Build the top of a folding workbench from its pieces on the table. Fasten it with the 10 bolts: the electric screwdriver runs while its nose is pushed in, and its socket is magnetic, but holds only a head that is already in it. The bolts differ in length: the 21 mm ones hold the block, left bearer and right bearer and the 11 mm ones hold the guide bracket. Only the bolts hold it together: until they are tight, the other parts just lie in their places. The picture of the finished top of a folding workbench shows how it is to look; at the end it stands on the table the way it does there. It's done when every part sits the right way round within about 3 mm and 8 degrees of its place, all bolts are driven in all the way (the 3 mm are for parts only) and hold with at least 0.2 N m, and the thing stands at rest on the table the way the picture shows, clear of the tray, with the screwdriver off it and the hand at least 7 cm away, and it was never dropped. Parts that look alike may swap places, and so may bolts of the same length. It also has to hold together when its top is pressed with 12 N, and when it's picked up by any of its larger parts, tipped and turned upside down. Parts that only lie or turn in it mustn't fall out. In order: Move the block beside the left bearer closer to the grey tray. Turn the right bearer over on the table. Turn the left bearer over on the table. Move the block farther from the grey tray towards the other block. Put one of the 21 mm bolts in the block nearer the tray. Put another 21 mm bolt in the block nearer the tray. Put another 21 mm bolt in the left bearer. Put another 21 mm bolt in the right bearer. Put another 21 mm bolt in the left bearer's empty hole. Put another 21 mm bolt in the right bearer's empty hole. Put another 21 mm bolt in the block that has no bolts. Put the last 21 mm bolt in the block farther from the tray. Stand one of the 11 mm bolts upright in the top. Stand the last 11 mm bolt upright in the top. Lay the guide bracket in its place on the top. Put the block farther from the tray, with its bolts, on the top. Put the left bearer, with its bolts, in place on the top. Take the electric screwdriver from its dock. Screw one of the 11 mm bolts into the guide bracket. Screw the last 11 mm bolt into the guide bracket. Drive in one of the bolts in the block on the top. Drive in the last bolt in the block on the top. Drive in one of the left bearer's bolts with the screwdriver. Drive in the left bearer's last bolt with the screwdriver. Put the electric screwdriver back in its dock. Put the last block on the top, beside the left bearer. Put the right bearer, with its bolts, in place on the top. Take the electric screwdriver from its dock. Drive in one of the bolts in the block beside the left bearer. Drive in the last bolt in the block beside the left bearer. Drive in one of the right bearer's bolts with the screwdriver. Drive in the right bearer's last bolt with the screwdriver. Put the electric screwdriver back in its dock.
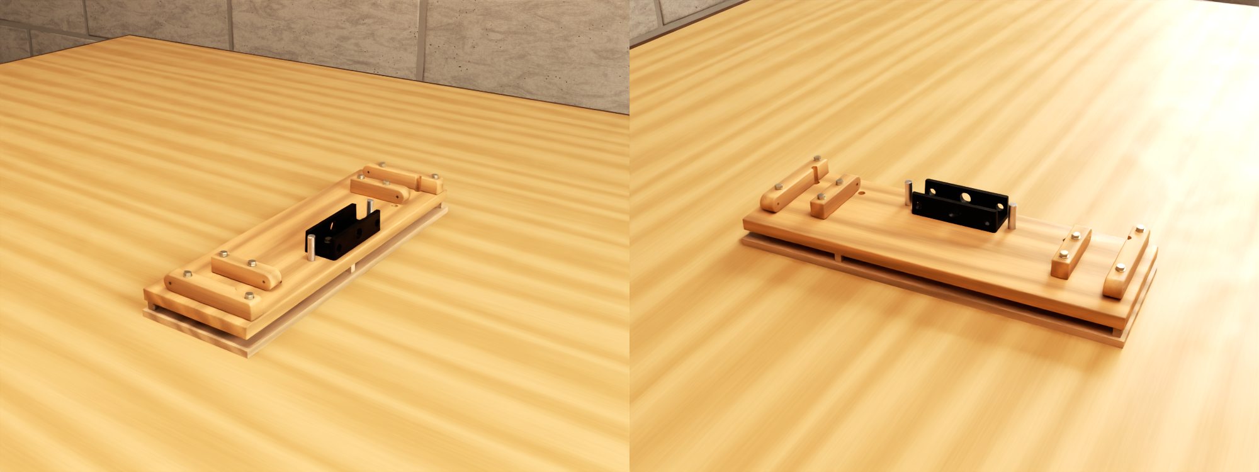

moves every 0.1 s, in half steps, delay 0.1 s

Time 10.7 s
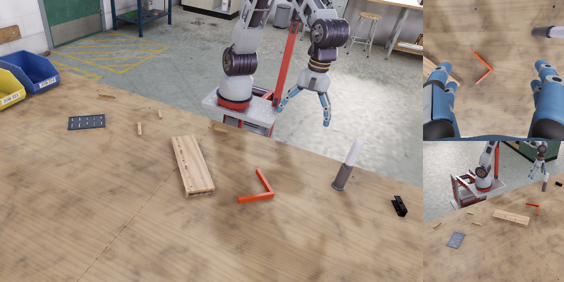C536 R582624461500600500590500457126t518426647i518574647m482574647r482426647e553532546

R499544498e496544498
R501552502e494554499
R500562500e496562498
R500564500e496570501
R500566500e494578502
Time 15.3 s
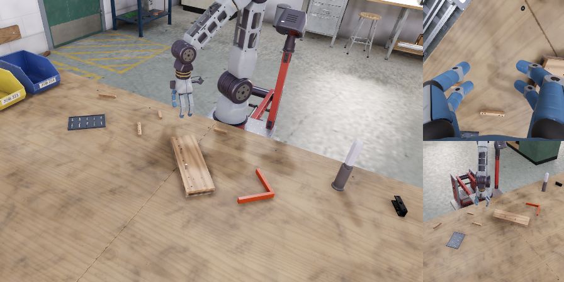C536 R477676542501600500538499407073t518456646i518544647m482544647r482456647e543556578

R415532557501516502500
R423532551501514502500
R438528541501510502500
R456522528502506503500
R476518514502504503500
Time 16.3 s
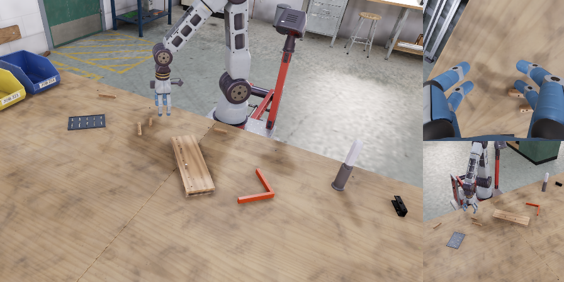C536 R459685555500600500526500404073t518456646i518544647m482544647r482456647e525557572

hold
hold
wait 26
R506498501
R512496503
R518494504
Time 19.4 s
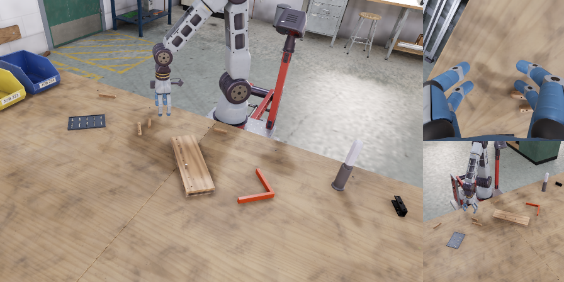C536 R459685555500600500526500404073t518456646i518544647m482544647r482456647e525557572

R519496505
R522498505
R519502505
R512506503
R505506503
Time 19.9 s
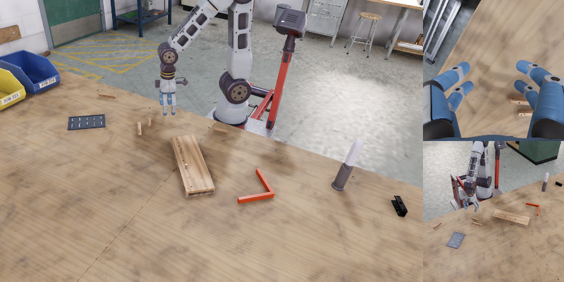C536 R465684556500600500526500404073t518456646i518544647m482544647r482456647e531556574

hold
R501502502
hold
hold
hold
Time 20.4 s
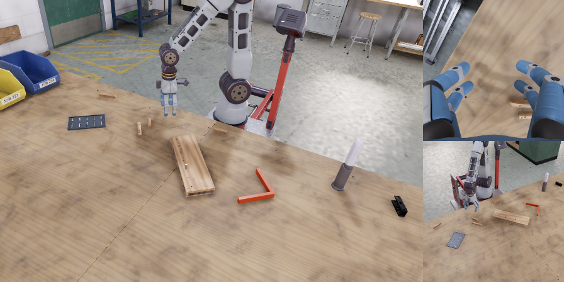C536 R465685556500600500526500404073t518456646i518544647m482544647r482456647e530556574

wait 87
R496498495
R490498487500502500500
R482496474500504500500
R471490457500506500500
R461488444500508500500
R453490435500510500500
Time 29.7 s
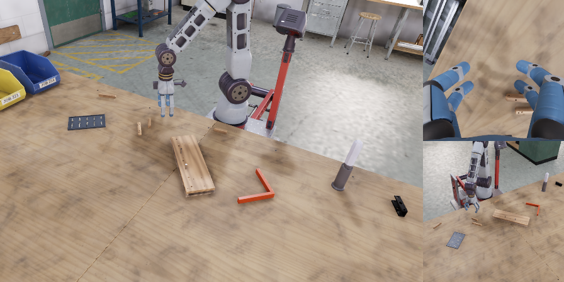C536 R462684551500600500524500403073t518456646i518544647m482544647r482456647e527557572

R455498436500512500500
R463508447498510501500
R476512463
R485512478497502500500
R491508492
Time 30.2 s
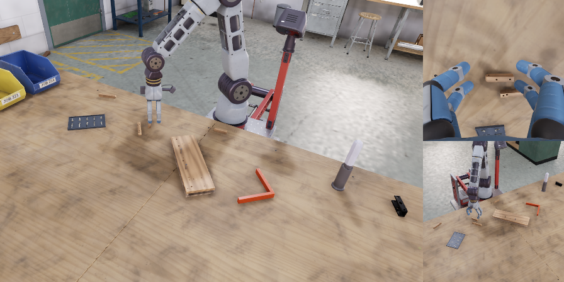C536 R452684537500600501516501401073t518456646i518544647m482544647r482456647e516559566

hold
hold
hold
hold
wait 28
R503504498
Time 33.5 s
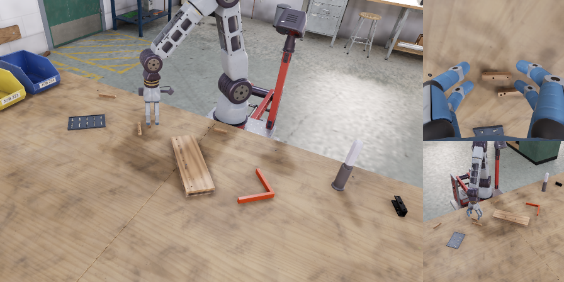C536 R450685536500600500515500401073t518456646i518544647m482544647r482456647e515559565

R506510495
R506518495
R506522495
R503518498
R502512499
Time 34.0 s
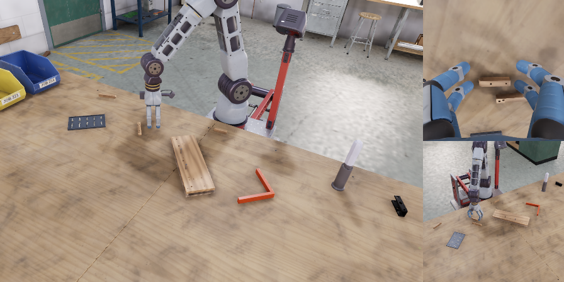C536 R452689535500600500515500401073t518456646i518544647m482544647r482456647e513560564

R501506502
hold
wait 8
R499502498
R499504498
R502508499
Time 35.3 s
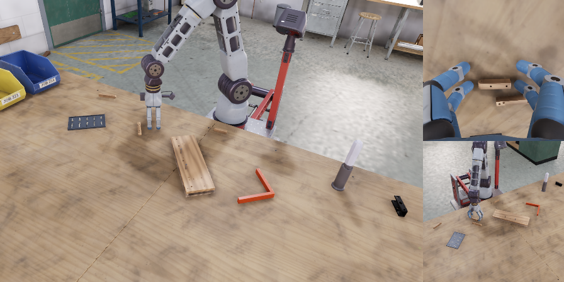C536 R452690535500600500515500401073t518456646i518544647m482544647r482456647e512560563

hold
R500502500
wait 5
Rt500503500i500497500m500497500r500503500
Rt500507500i500494500m500494500r500506500
Rt500510500i500490500m500490500r500510500
Rt500511500i500488500m500488500r500512500
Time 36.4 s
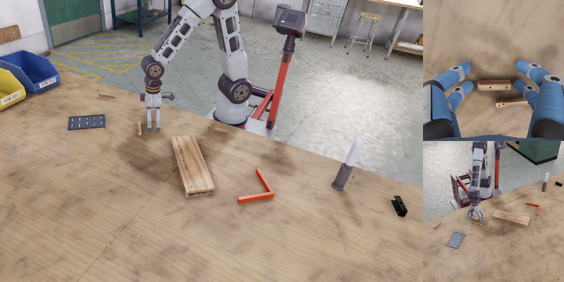C536 R452691535500600500515500401068t518458646i518542647m482542647r482457646e511560563

Rt500511500i500488500m500488500r500512500
Rt500511500i500488500m500492500r500512500
Rt500511500i500488500m500501500r500499500
Rt500511500i500488500r500499500
Rt500511500i500488500
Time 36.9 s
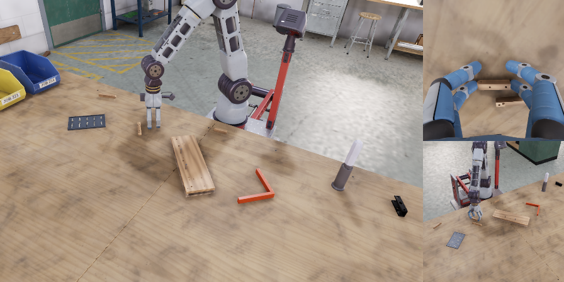C536 R452691535500600500515500401034t518475646i518526647m482535647r482464647e512560563

Rt500511500i500488500
Rt500500499i500498498m500494499r500506499
Rt500500498i500496497m500488498r500511498
Rt500499498i500497497m500487498r500513498
Rt500505499i500493498m500485498r500515498
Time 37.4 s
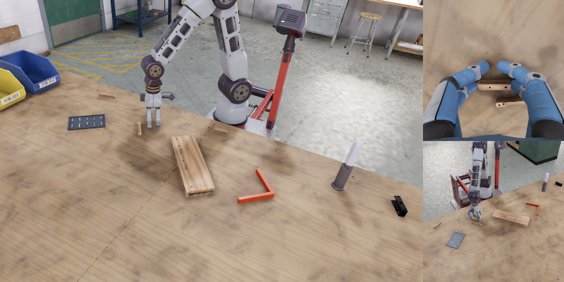C536 R452691535500600500515500401013t518485645i518514645m482535646r482464646e511560563

Rt500504499i500495499
hold
hold
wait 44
R500498500
R500494500
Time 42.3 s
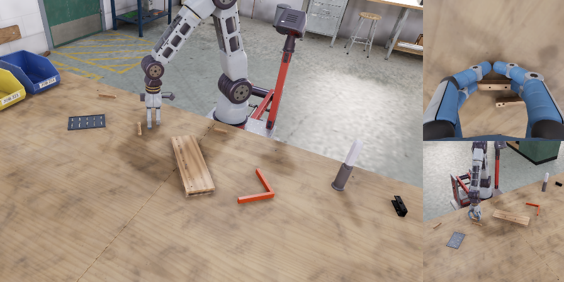C536 R452691535500600500515500401002t518490644i518507643m482534647r482465646e512560563

R499490498
R498486497
R498482497
R498480497
R495478497
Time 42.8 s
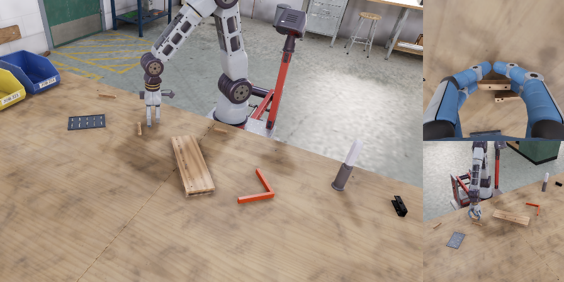C536 R452688534500600500515500401002t518490644i518507643m482534647r482465647e513560564

R493478495
R493480495
R491482492500498500500
R487486487
R479490481500496500500
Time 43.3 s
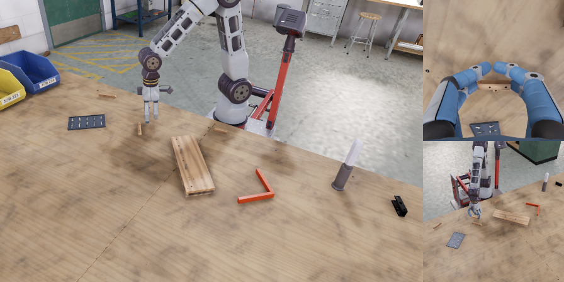C536 R449682533500600500516500401002t518490644i518507643m482534647r482465647e515559564

R470496475500494500500
R464500470500492500500
R459504464500492500500
R456504461500492500500
R453502463500492500500
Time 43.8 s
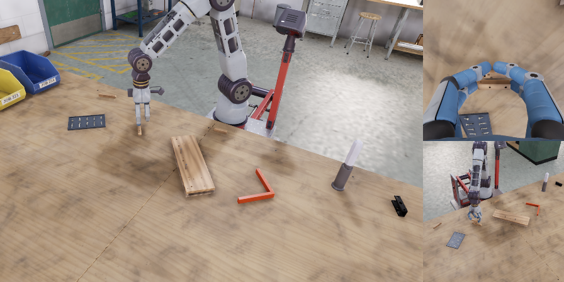C536 R441682525500600500522500402002t518490644i518507643m482534647r482465647e509562560

R453500466500492500500
R454498465500492500500
R456498464500492500500
R457498465500492500500
R458502467500492503500
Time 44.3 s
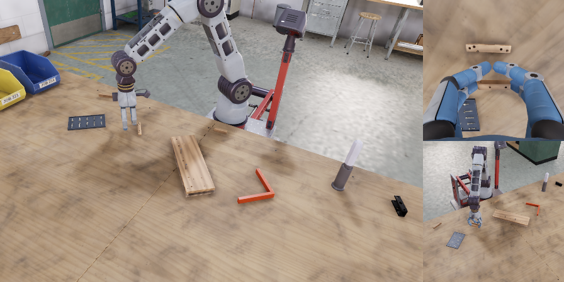C536 R428681516501600500529500404002t518490644i518507643m482534647r482465647e499567554

R464504470500494503500
R473508476500496500500
R483512485
R492514493498498501500
R497518500
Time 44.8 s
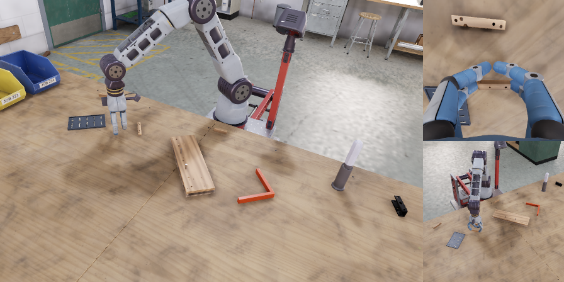C536 R421684510500600500533500406002t518490644i518507643m482534647r482465647e491572549

R500520503
R500520500
R499518498
R499516498
R500514500
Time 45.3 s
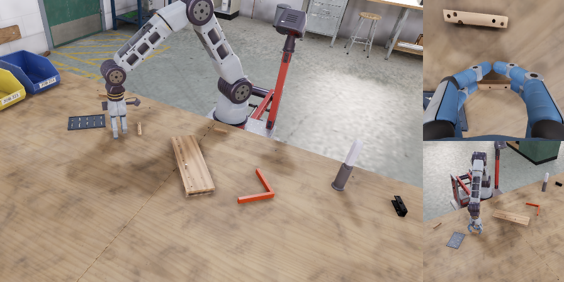C536 R421688510500600500534500406002t518490644i518507643m482534647r482465647e489573548

R501510502
R501506502
hold
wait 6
R500502500
R500504497
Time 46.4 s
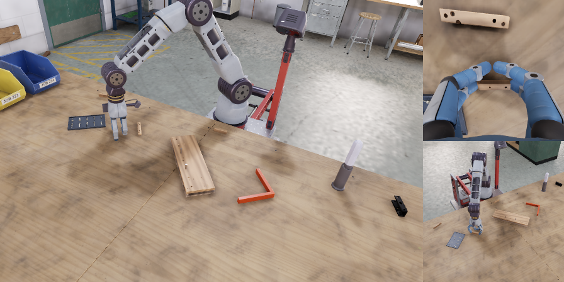C536 R421690510500600500534500406002t518490644i518507643m482534647r482465647e489573548

R500504497
R499504498
hold
R498504501
R500500500
R500500500
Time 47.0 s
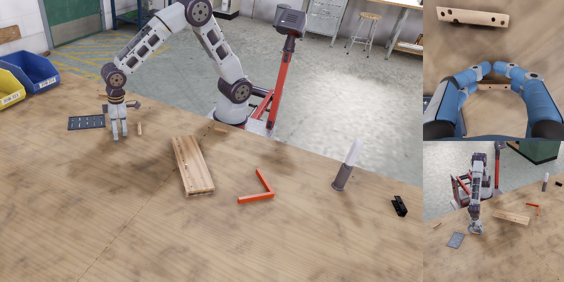C536 R421691509500600500534500406002t518490644i518507643m482534647r482465647e488574547

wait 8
Rt500496501i500504501m500488498r500512498
Rt500483503i500518503m500497499r500503499
Rt500471503i500532504m500507500r500494500
Rt500471502i500533502m500510500r500491500
Rm500510500r500490500
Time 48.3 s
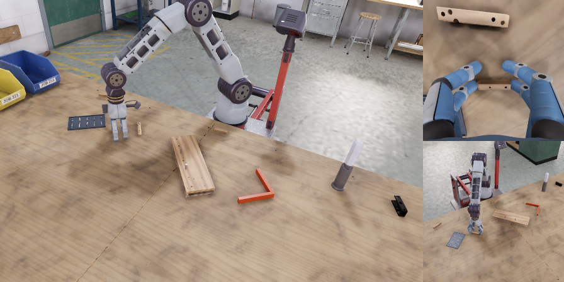C536 R421691509500600500534500406043t518468647i518527647m482537647r482463646e488574547

Ri500515500m500506500r500494500
Ri500506500m500502500r500498500
Ri500501500
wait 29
R498496501
R498486501
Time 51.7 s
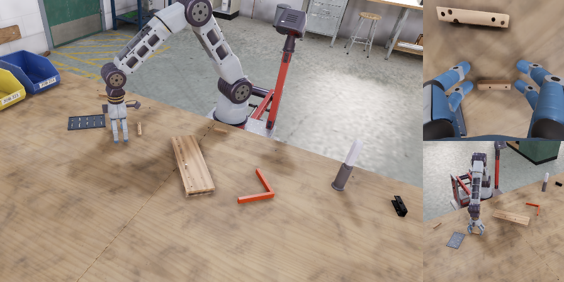C536 R421691509500600500534500406073t518456647i518545647m482545647r482455647e488574547

R500476500
R500470500
R500472500
R500478500
R500486500
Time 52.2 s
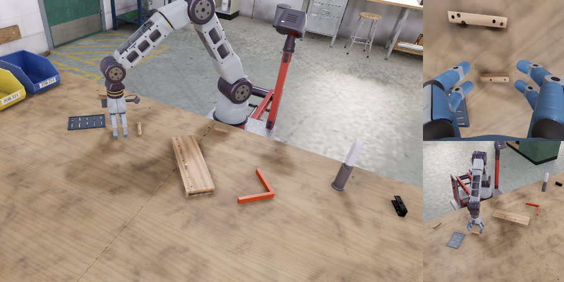C536 R421685510500600500534500406073t518456647i518545647m482545647r482455647e491572549

hold
hold
hold
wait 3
B500494500
B500483500
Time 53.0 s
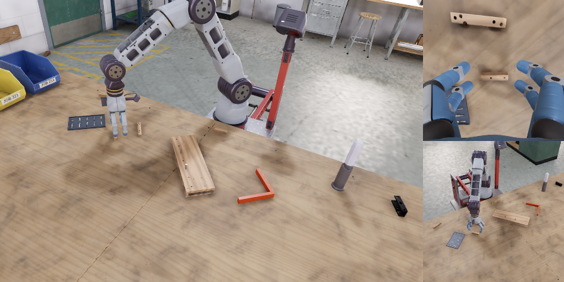C536 R421683510500600500534500406073t518456647i518545647m482545647r482455647e491572549

R500500500 B500470500
B500458500
B500448500
B500440500
B500436500
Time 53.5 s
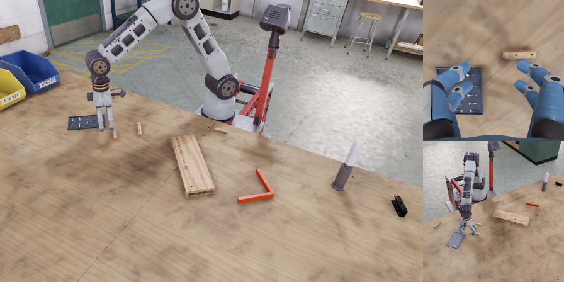C536 R403683518500600500534500406073t518456647i518545647m482545647r482455647e476571556

B500434500
B500435500
B500439500
B500445500
B500454500
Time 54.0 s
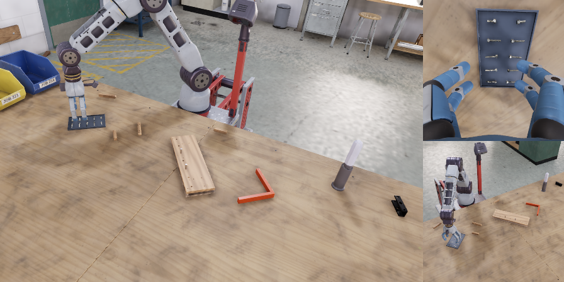C536 R370683534500600500534500406073t518456647i518545647m482545647r482455647e440571573

B500465500
B500477500
B500490500
hold
hold
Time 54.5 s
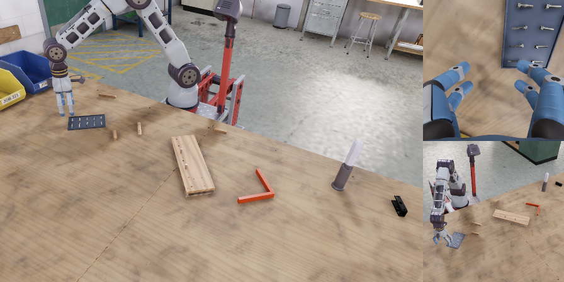C536 R360683538500600500534500406073t518456647i518545647m482545647r482455647e431571578

hold
hold
hold
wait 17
R502500503500498500500t500497500i500503500m500503500r500497500
R506498511500494500500t500493500i500506500m500506500r500494500
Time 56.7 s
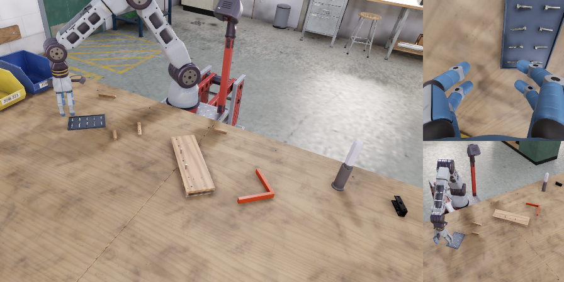C536 R360683538500600500534500406073t518456647i518545647m482545647r482455647e431571578

R511494524500486500500t500490500i500510500m500510500r500490500
R519490541500476500500t500491500i500510500m500510500r500490500
R528486557500466500500
R536486571500458500500r500497500
R539486579500454500500i500501500
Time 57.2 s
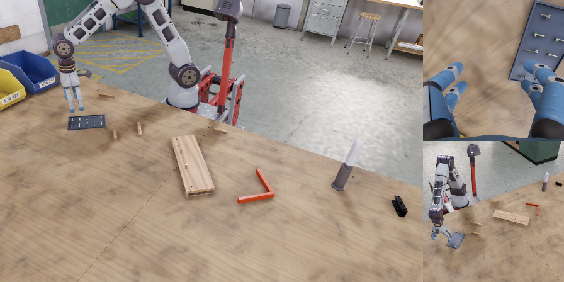C536 R366681550500600500556500417096t518444647i518556647m482556647r482444647e438566585

R541488580502452499500
R541492580502452499500
R542498582500452500500
R542504582500452500500
R539510581502452499500
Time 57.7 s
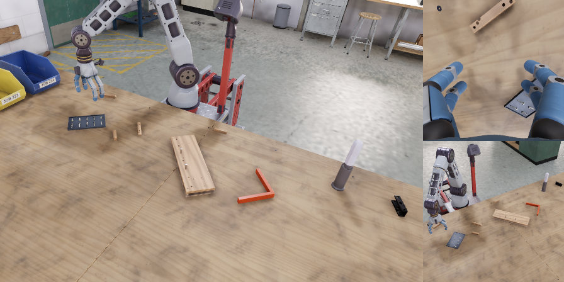C536 R378680572500600499586499449097t518444647i518556647m482557647r482444647e450560596

R536514578503452500500
R536516574503454500500
R534518565502458499500
R528516552502468499500
R520516535500478500500
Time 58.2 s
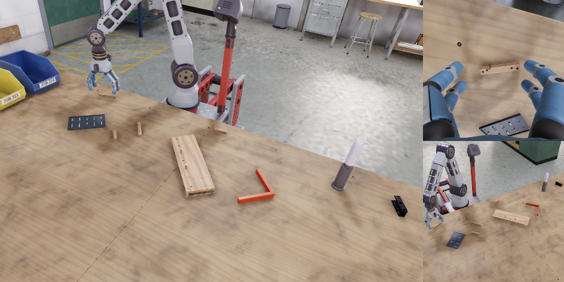C536 R386683589501600500599499483097t518444647i518556647m482557647r482444647e456559601

R511512517500488500500
R503508508
R501504502503498500500
R500502500
R500500500500500500500
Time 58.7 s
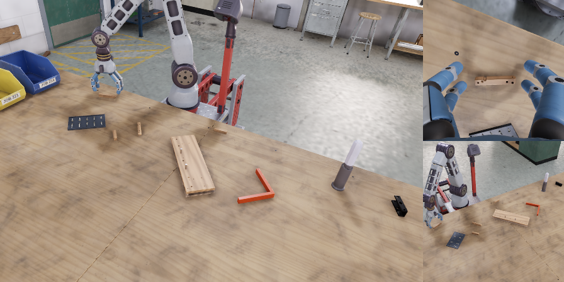C536 R388686592500600500600500491097t518444647i518556647m482557647r482444647e456558602

R500500500
hold
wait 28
R502504499
R502508496
R502514496500498500500
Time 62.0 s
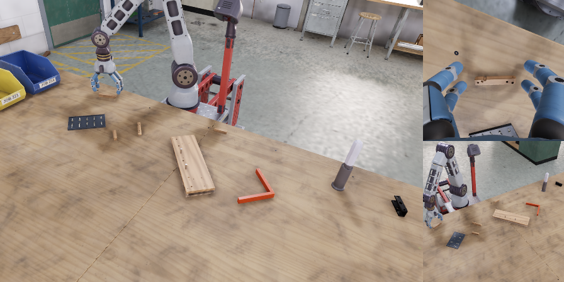C536 R388686592500600500600500491097t518444647i518556647m482557647r482444647e456558602

R502520496
R502518496
R503512498
hold
R500502500
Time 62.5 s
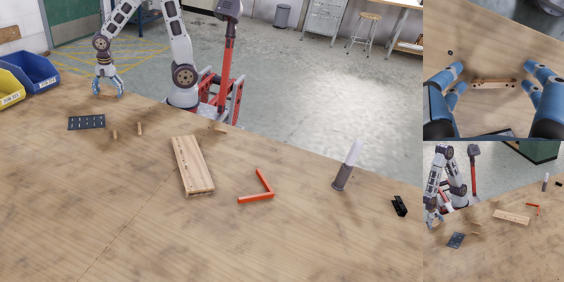C536 R389690591500600500600500492097t518444647i518556647m482557647r482444647e453559601

hold
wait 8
R500504500
R500506500e500508500
R500506500
hold
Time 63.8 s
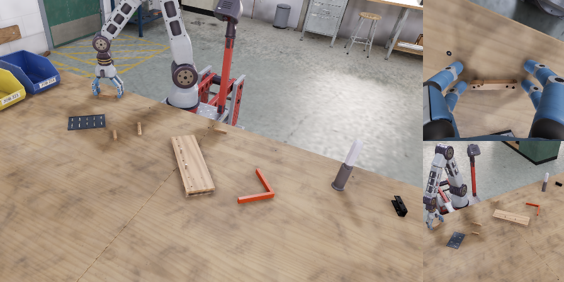C536 R389691591500600500600500492097t518444647i518556647m482557647r482444647e453560601

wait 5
Rt500503500i500498500m500498500r500502500
Rt500506500i500494500m500495500r500506500
Rt500509500i500491500m500492500r500509500
Rt500510500i500489500m500489500r500511500
Ri500489500m500488500r500512500
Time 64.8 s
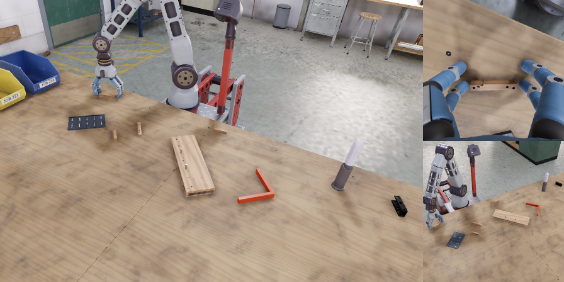C536 R389691591500600500600500492080t518453647i518548647m482550647r482450646e453560601

Rt500505500i500489500m500488500r500512500
Rt500504500i500488500m500501500r500500501
Rt500505500i500488500r500499500
Rt500506500i500488500
Rt500508500i500488500
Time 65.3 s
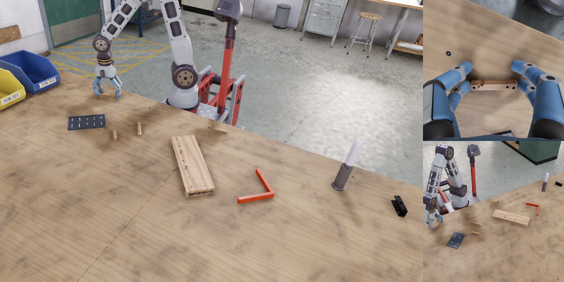C536 R389691591500600500600500492058t518460647i518534647m482550647r482452647e453560601

Rt500509500i500488500
Rt500510500i500495500
Rt500511500i500495500
Rt500502499i500498499m500498500r500503500
Rt500502498i500492498m500492500r500508500
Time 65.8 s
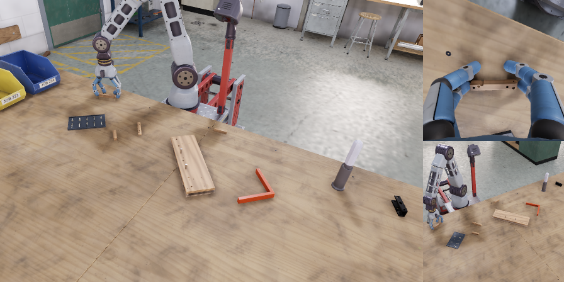C536 R389691591500600500600500492034t518474647i518524647m482550647r482451646e453560601

Rt500503498i500489497m500487500r500513500
hold
Rt500505499i500492498m500487499r500514499
Ri500496499
hold
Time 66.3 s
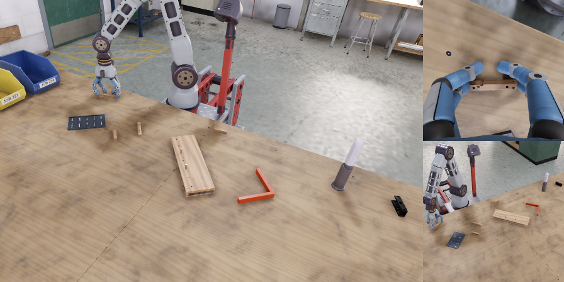C536 R389691591500600500600500492018t518478645i518512644m482547647r482453646e453560601

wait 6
R502500499
R500496500
R499492498503500500500
R499488498507500499500m500487500
R502488496516500498500
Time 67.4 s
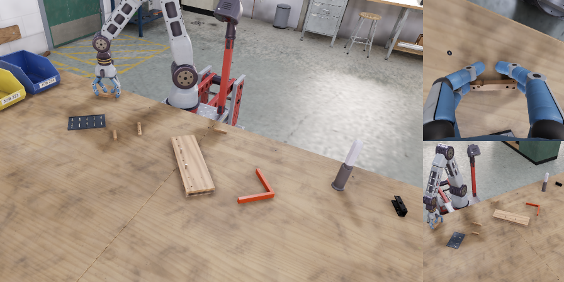C536 R389690591500600501600500492016t518479645i518511643m482548646r482453646e454560601

R502488496526502497500
R499492493536502497500r500513500
R499494493543504496500
R499496493547504496500
R499496493550504496500
